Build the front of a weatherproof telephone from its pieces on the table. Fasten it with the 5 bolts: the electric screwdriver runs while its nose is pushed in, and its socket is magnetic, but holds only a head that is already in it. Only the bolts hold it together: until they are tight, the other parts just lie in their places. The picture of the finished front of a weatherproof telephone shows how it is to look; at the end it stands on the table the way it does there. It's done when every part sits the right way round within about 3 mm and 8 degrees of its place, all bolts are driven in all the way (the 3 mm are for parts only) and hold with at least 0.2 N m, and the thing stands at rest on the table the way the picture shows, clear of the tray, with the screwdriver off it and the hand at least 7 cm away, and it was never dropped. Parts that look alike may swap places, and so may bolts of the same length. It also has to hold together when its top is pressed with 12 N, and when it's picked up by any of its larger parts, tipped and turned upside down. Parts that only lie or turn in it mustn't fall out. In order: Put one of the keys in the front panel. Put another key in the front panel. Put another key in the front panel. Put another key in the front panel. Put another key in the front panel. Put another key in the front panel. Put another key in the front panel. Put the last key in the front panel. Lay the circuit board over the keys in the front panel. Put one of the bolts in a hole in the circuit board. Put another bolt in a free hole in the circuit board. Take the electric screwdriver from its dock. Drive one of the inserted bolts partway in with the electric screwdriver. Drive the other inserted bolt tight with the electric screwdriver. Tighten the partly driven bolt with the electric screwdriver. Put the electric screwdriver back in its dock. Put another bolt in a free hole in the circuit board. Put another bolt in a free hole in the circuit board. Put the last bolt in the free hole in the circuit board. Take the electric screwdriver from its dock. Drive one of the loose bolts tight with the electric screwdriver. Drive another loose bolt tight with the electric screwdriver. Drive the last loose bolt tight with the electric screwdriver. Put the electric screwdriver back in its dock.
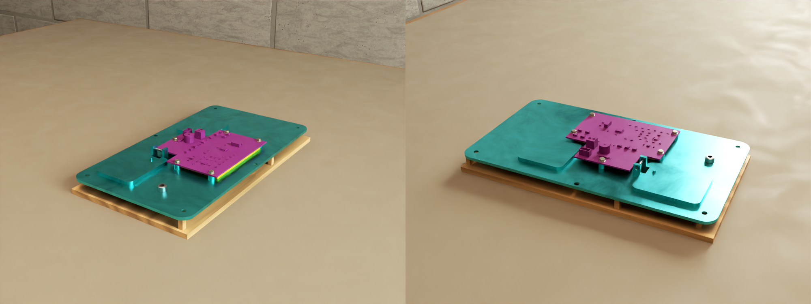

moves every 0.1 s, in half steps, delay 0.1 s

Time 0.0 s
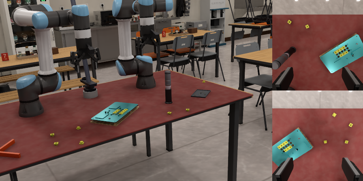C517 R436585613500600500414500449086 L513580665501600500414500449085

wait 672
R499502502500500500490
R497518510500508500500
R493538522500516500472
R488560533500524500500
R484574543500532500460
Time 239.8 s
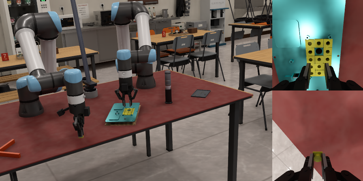C517 R426651582500600505508495600014 L478646662500600493599499485026

R504414552556526499500 L447420528457530501503
R504422562560526499500 L439426532456530500500
R504432570563526502500 L434430536454528496503
R503446574564524504500 L430440538453526493500
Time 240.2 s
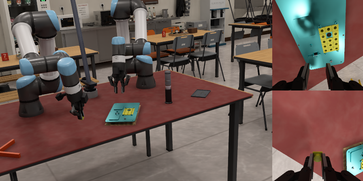C517 R426632594505592540525460588014 L467628668496592462594491466032

R504460582564522507500 L426444540454526491500
R505474591565520510500 L426444540453524490500
R505482595565518513500 L426440540452524487500
R504482597564516514500 L429438540453522486500
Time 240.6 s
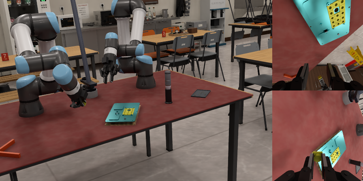C517 R427623611510566574541429558014 L452615677491574434585471456035

R503480594563512516500 L433442530455518487506
R505482595564508517500 L439454510459514488500
R504484597566506518500 L448472489467512488500
R504480597565504520500 L467492474479508492497
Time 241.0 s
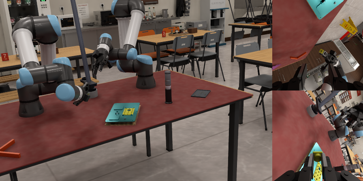C517 R428619632513528595554417517014 L437602684487550414574448458041

R503474594563504519500 L483508465
R503470587561502518500 L491512471
R505470578557498517500 L496510482
R504476560547496514500
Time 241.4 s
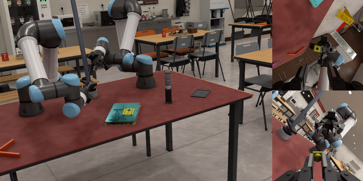C517 R429614653514484598565427479014 L432602678486543411571441461038

R503480544536498509500
R502486528524498505500
R501492518514498505500
R501498508
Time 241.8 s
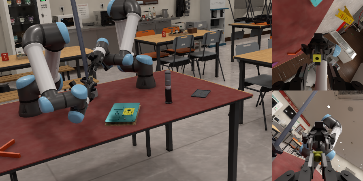C517 R430609663515460590570440462014 L432602677486542411571441461038

R500500503502500501500
hold
hold
hold
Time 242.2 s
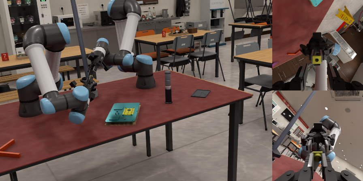C517 R430609664515458589571442461014 L432602677486542411571441461038

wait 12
L499504492499500502503
L497512480499502502503
L496516475499502502489
L497514478
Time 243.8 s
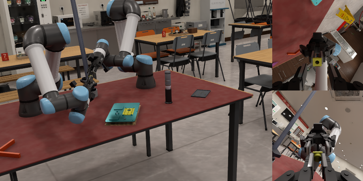C517 R430609664515458589571442461014 L432604675485542410571442461040

L496510482500500500491
L497506488
L500504493
hold
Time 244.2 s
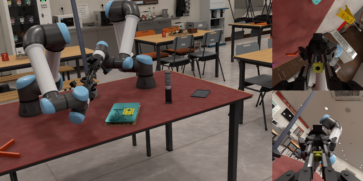C517 R430609664515458589571442461014 L431606671485542411571442461029

L500500500
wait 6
L500500500500500500484
hold
hold
hold
hold
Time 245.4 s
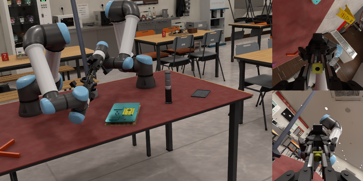C517 R430609664515458589571442461014 L431606671485542410571442461029

hold
hold
L500500500500500500493
L500500500500500500504
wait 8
R500500500500500500514
hold
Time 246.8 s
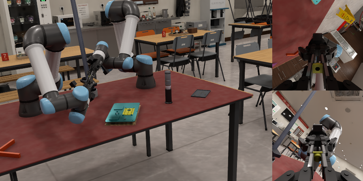C517 R430609664515458589571442461014 L431606671485542410571442461019

hold
hold
R501502496
R497510478
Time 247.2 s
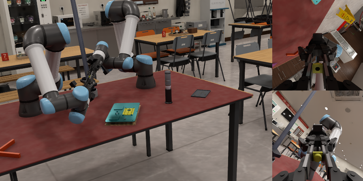C517 R430609664515458589571442461028 L431606671485542410571442461019

R492518457
R489524437
R488524429
R489518440
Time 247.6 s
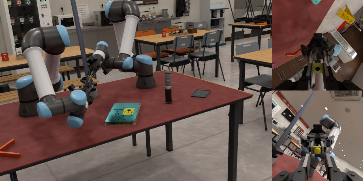C517 R428612656515458590571442461028 L431606671485542410571442461019

R492512457
R494508474
R499506484
R500502493
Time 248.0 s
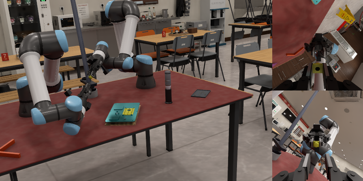C517 R426616645515458590571442461028 L431606671485542410571442461019

hold
hold
R500500500
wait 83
R495502496499500502504 L504504498502498501500
R477506483491498506500 L521518495514494505500
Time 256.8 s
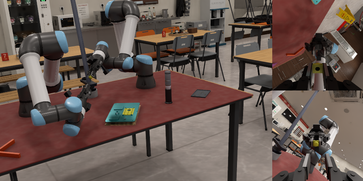C517 R426616644515458590571442461028 L431606671485542411571442461019

R455512470481498513508 L540534492527490510500
R434520454471498519500 L563550492542484513500
R421524445465496524506 L576562491553480516500
R415522440461496526500 L579564493555476516500
